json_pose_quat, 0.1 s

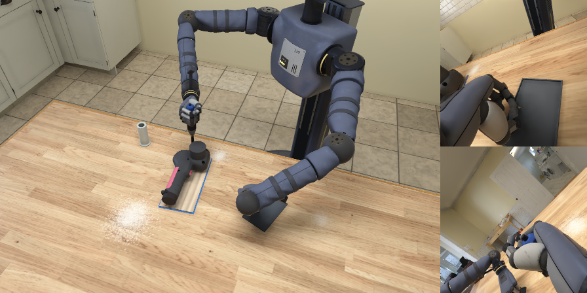R 555 54 255, -18 98 1, 98 17 8, 0, tips 37 65 102, 20 37 70, 6 36 70, -9 32 68, -21 29 65. L 496 326 21, -20 4 -98, 52 85 -8, 0, tips 17 -39 105, 20 -50 107, 7 -45 62, -10 -43 56, -22 -42 51. Base. Camera 992 856 1016, -38 -60 -70, -84 53 0
{"right": {"position": [0.555, 0.054, 0.255], "rotation": [0.527, -0.430, -0.556, -0.477], "gripper": 0.000, "thumb": [0.037, 0.065, 0.102], "index": [0.020, 0.037, 0.070], "middle": [0.006, 0.036, 0.070], "ring": [-0.009, 0.032, 0.068], "little": [-0.021, 0.029, 0.065]}, "left": {"position": [0.496, 0.326, 0.021], "rotation": [0.103, -0.274, -0.956, 0.011], "gripper": 0.000, "thumb": [0.017, -0.039, 0.105], "index": [0.020, -0.050, 0.107], "middle": [0.007, -0.045, 0.062], "ring": [-0.010, -0.043, 0.056], "little": [-0.022, -0.042, 0.051]}, "base": [0.000, 0.000, 0.000]}

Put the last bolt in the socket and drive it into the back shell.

{"right": {"position": [0.556, 0.053, 0.249], "rotation": [0.529, -0.427, -0.555, -0.480], "thumb": [0.034, 0.074, 0.097], "index": [0.021, 0.043, 0.055], "middle": [0.006, 0.044, 0.053], "ring": [-0.010, 0.042, 0.046], "little": [-0.022, 0.039, 0.048]}, "left": {"position": [0.497, 0.326, 0.021], "thumb": [0.021, -0.052, 0.097], "index": [0.022, -0.039, 0.100], "middle": [0.007, -0.045, 0.063], "ring": [-0.010, -0.044, 0.056], "little": [-0.021, -0.042, 0.051]}}
